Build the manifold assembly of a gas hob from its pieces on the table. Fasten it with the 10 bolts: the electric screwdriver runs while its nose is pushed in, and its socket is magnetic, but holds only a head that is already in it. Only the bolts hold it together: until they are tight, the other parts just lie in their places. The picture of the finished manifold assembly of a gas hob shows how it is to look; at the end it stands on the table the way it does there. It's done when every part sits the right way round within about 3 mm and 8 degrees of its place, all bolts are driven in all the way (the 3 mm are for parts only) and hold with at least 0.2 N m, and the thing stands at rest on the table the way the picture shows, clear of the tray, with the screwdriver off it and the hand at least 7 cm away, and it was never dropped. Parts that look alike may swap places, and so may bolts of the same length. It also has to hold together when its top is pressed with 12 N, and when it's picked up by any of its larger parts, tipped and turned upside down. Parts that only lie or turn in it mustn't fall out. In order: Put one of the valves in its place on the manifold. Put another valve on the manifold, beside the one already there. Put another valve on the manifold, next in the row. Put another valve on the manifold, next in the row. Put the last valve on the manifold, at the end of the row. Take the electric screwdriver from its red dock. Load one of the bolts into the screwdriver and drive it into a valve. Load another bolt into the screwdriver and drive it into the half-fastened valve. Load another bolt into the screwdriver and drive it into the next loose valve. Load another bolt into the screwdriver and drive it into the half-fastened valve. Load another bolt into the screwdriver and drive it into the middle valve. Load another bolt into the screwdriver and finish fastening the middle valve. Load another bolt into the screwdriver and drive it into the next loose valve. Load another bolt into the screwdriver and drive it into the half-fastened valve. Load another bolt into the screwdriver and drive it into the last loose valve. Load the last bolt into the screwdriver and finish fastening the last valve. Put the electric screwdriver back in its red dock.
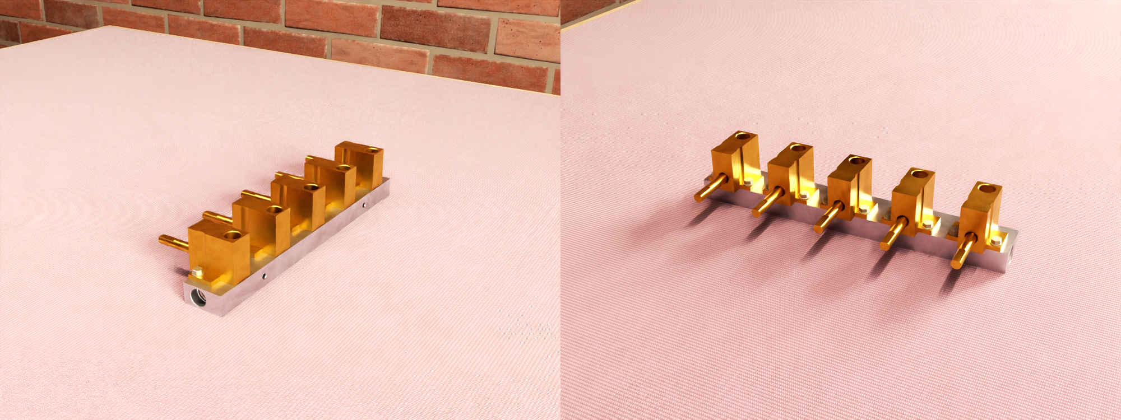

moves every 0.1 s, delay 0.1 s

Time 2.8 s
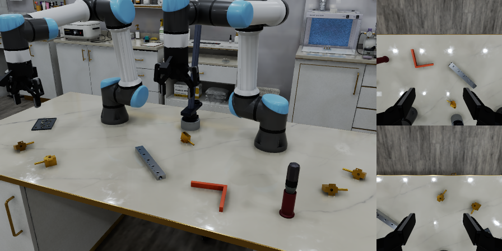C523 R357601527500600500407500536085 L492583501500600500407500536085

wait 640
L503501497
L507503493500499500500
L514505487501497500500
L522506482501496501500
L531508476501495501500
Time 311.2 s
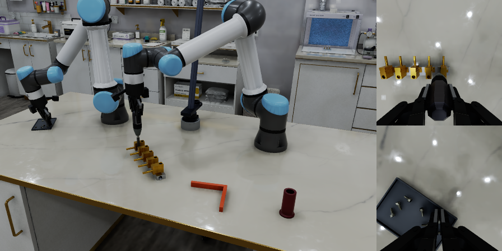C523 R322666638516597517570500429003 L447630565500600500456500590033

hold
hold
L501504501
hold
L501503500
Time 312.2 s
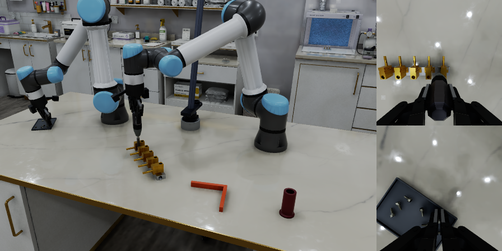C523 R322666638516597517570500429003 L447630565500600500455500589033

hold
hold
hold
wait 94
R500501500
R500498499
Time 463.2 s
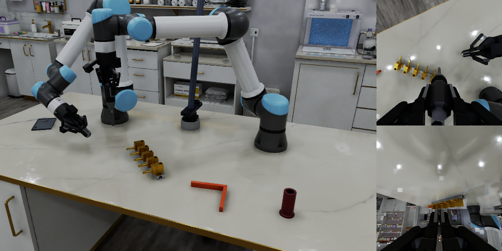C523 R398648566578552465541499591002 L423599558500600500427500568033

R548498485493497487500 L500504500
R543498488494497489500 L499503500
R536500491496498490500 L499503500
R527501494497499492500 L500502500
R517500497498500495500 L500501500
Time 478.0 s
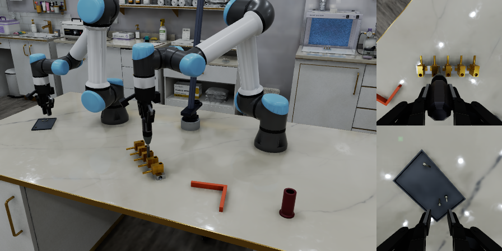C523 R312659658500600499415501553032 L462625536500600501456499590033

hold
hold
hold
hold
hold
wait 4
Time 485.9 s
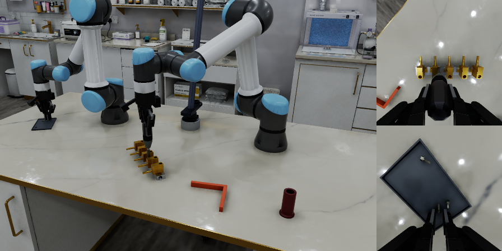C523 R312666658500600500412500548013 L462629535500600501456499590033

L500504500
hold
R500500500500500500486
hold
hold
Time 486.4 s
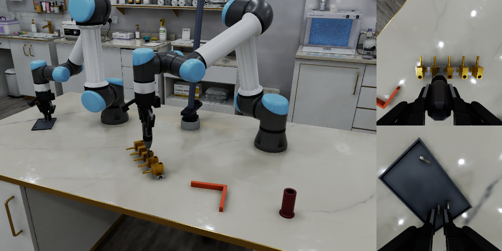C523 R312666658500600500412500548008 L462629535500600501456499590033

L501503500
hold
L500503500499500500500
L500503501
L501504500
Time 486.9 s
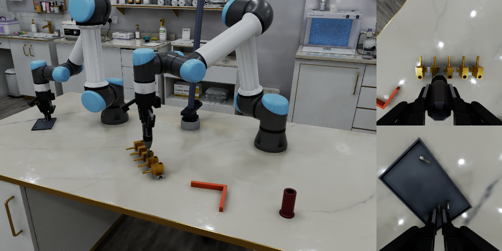C523 R312666658500600500412500548008 L462629536500600501456499590033

hold
hold
L500504500
R501499500
R502499499
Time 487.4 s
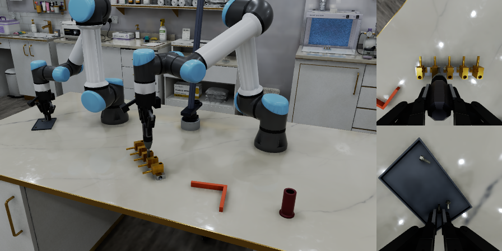C523 R312666658500600500412500548008 L462630536500600501456499590033

R502499497 L500503500
R503499495
R503499495
R503499496
R502500497 L500504500
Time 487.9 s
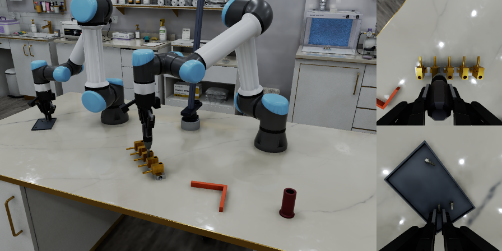C523 R313666656500600500412500548008 L462630536500600501456500590033

R502500498500500500515
R501500498500500500506
hold
hold
hold
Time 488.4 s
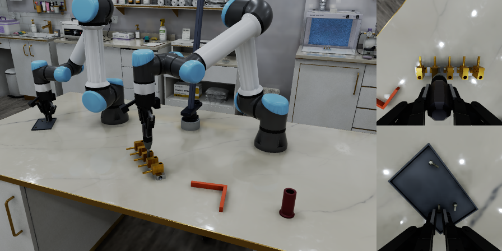C523 R314666655500600500412500548014 L462630536500600501456500590033

hold
hold
R500499500
R500498500
R500495500
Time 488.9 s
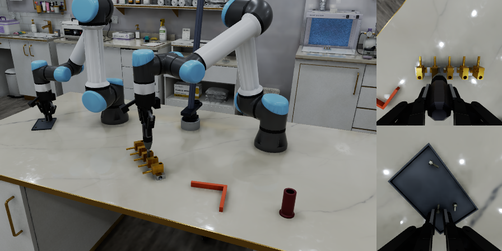C523 R314666655500600500412500548014 L462630536500600501456500590033

R500492500
R500490499499500501500
R499490497498500501506
R497491495496500501500
R495493493495500502500
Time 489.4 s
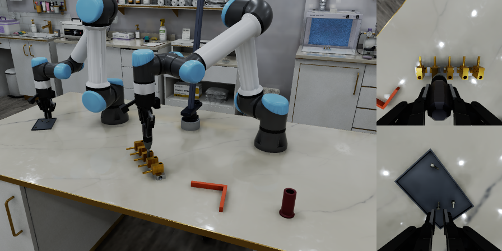C523 R314661654499600498412500548020 L462630536501600501456500590033

R496496493495500503500
R497499494496500503500
R498500496497500501500
hold
hold
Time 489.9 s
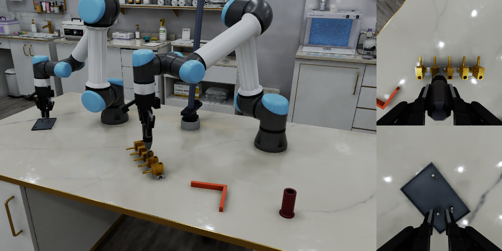C523 R312659651495599491412500548020 L462630536500600501456500590033

hold
hold
hold
hold
hold
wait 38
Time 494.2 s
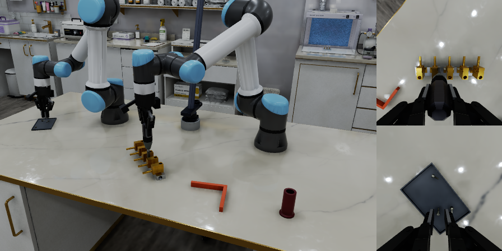C523 R312659651495599491412500548020 L462630536500600501456500590033

hold
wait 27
L501503500
R500501500500500500497 L501502500
R500502500500501500500 L501499500
R500504499500502500495 L501497500
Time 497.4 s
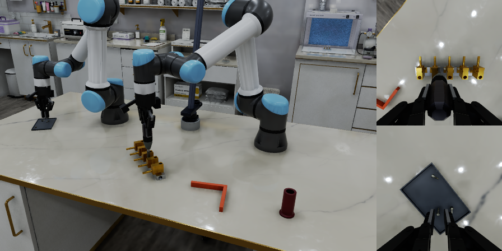C523 R312660651495599491412500548017 L462630536500600500456500590033

R500505499500502500500 L501494501
R500505500500503501497 L500489501
R500504501500503501500 L499482501
R500505501500503500500 L499476500
R500504500 L499473499
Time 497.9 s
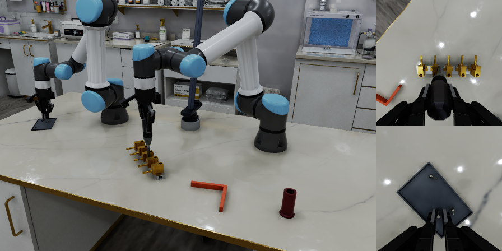C523 R312663651494599491415500553011 L462623536500600500456500590033

R501503499500502500500 L500474499
L500478500
R500501500500501500503 L500484501
R500501500500500500503 L500492501
R500500500500500500494
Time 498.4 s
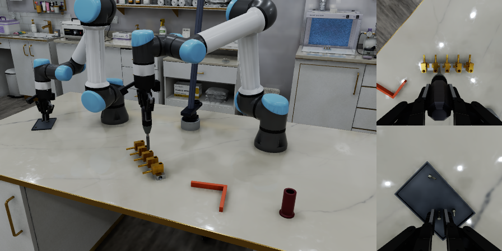C523 R312664651494599491416500554014 L462613536500600500456500590033

hold
hold
hold
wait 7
R500501500
R500502500
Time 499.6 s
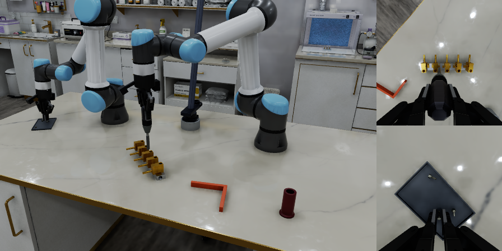C523 R312664651494599491416500555009 L462613536500600500456500590033

R500503499
R500504499
R500504499
R500503499
R500503499
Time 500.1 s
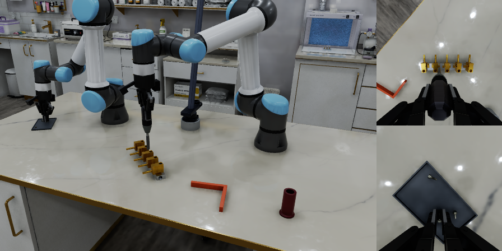C523 R312665651494599491416500554009 L462613536500600500456500590033

R500503500
R500502500
hold
R500501500
R500501501500500500491
hold
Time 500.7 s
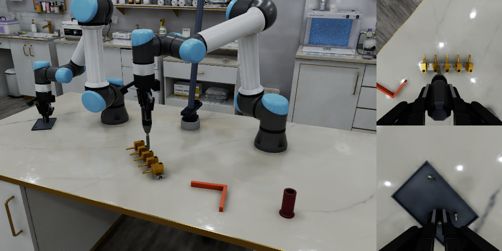C523 R312666651494599491416500554006 L462613536500600500456500590033

hold
hold
hold
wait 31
R500499500 L499499500
R500497501 L497498500
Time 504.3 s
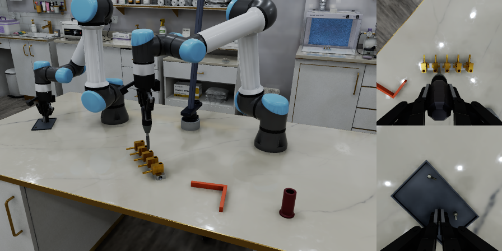C523 R312666651494599491416500554002 L462613536500600500456500590033

R500490501 L495497501500501500500
R500480501 L492496502500502500500
R501472500 L490494503500502500500
R502465497499501499500 L487492504500502500500
R502466489497502498500 L486492505500502500500
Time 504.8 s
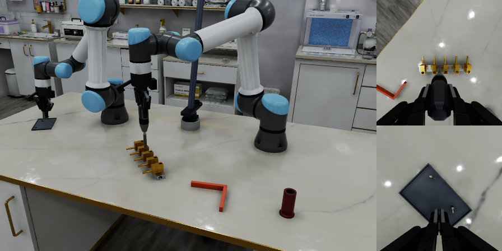C523 R312657651494599491416500555002 L457611537500600500458500591033

R504473478495502496500 L486493505500502500500
R507484468493504494500 L487494505501503500500
R513494460492506492500 L487493506501503501500
R518501455490507491500 L487493506500502501500
R521502453490507490500 L487494507500502500500
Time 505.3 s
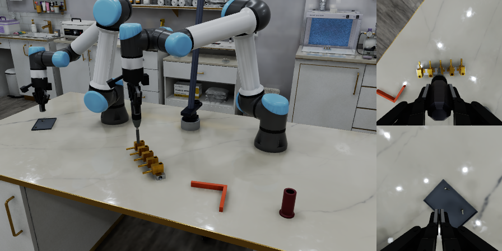C523 R317647635502598481422513561002 L450608540500600501462499593033

R524501453490507488500 L487494507500503500500
R525500454491508487500 L487494507500503500500
R526499456492508486500 L488494507500502500500
R530498458493508485500 L488494507500502500500
R532496459495508485500 L488494506500503501500
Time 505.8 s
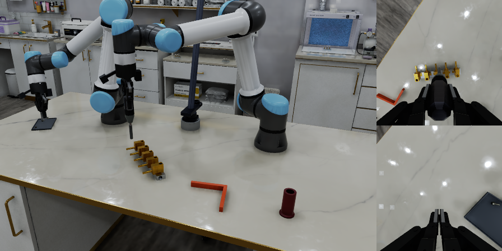C523 R330647611519592466437538568002 L443605544500600500467500594033

R533495459496508484500 L487494507500503501500
R534493461496507483500 L487494508500502500500
R535492465497507483500 L488494508500502500500
R536493468499507483500 L488495508500503500500
R537495470500507482500 L487494509500503500500
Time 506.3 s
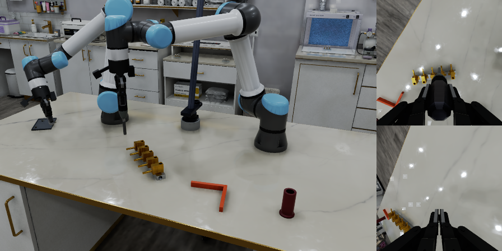C523 R349643590539581457461557573002 L436602548500600500471500596033

R538497471501507482500 L488494509500502500500
R537500473502507482500 L488495508500502501500
R536502476503507482500 L489495509501503500500
R537504478504506482500 L489495510501503500500
R537504480506506483500 L489496509500502500500
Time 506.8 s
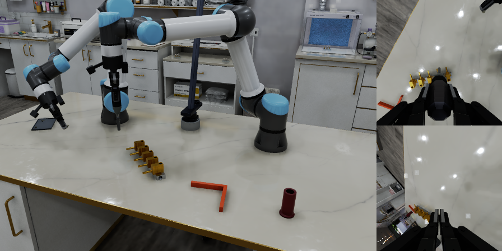C523 R369643576558568455491560579002 L430600553500600501476500597033

R538503482507506483500 L489495509500502500500
R537502484507505483500 L490494509500503500500
R537502486507505483500 L491495508
R535503488508504484500 L493498506500502500500
R535504488510504484500 L495499505
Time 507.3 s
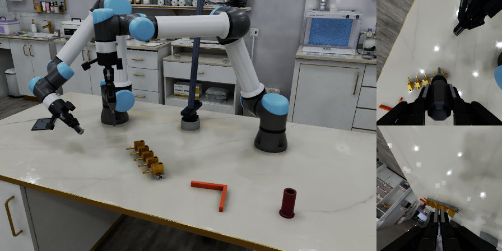C523 R390644567573554458515547587002 L424598558500600500480500598033

R534504490510504484500 L497502504
R535504493511504485500 L498503502
R535503495511503485500 L499504501
R535502495512503485500 L500504500
R533502495512503486500 L500503500
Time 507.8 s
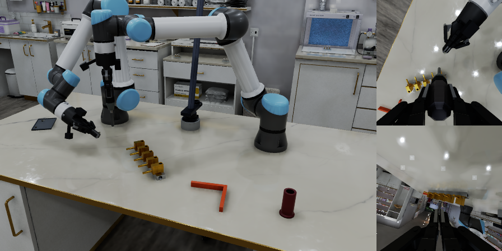C523 R408646562584540463531522593002 L423599559500600500481500598033

R528502496510502489500 L500502500
R522502498508502491500 L500501500
R515502499506502494500 L501501500
R509502499504501496500
hold
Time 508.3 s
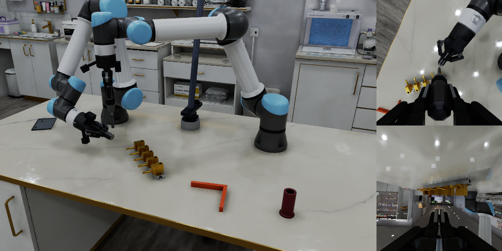C523 R421647561588531465536501593002 L423601559500600500481500598033

R501500500
hold
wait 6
L500500500
L500502500
L499505501
